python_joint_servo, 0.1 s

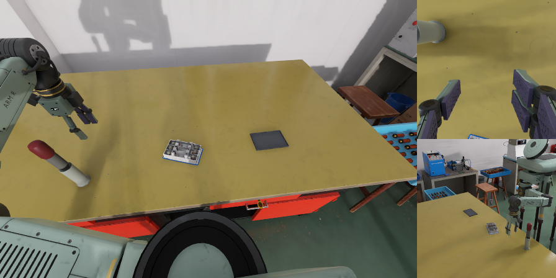R joints -81 97 78 82 -96 -102 88, 669 371 169, 2 0 -100, 100 1 2, 62. Torso joints 620. Base. Camera 232 -8 584, 63 -7 -77, -11 -99 0
arm.servo_j([-1.422, 1.700, 1.363, 1.428, -1.670, -1.777, 1.531])
arm.gripper.move(0.062)
torso.move(0.620)
base.move(0.000, 0.000, 0.000)

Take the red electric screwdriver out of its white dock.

arm.servo_j([-1.440, 1.810, 1.364, 1.379, -1.775, -1.801, 1.572])
torso.move(0.619)
